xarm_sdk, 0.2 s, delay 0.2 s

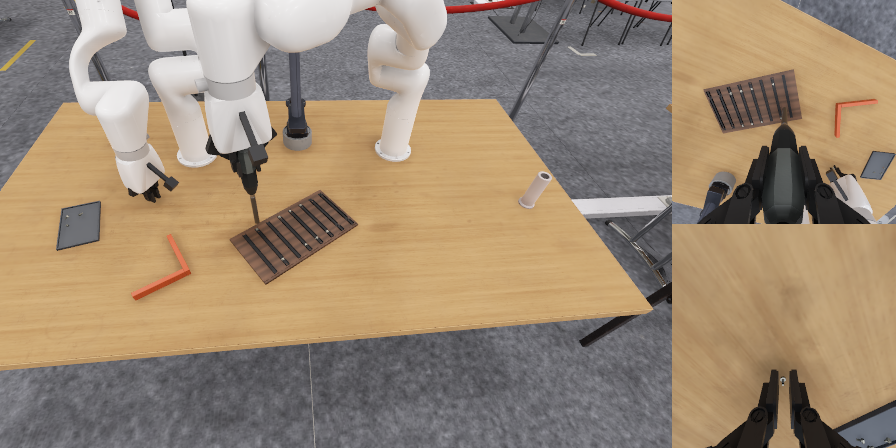R 269 -418 801, -4 -6 -100, 87 -49 -1, 11. L 472 -108 1073, -1 1 -100, 38 -93 -1, 30. Camera 1005 -18 1514, -63 11 -77, 11 99 6
right.set_servo_cartesian([269.1, -417.7, 800.7, -179.6, 4.3, 60.5])
right.set_gripper_position(105)
left.set_servo_cartesian([472.1, -108.3, 1073.1, -179.5, 0.4, 22.3])
left.set_gripper_position(284)

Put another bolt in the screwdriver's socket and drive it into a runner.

right.set_servo_cartesian([269.3, -417.2, 798.7, -179.7, 4.2, 60.0])
left.set_servo_cartesian([472.2, -108.2, 1074.1, -179.5, 0.4, 22.3])
left.set_gripper_position(0)
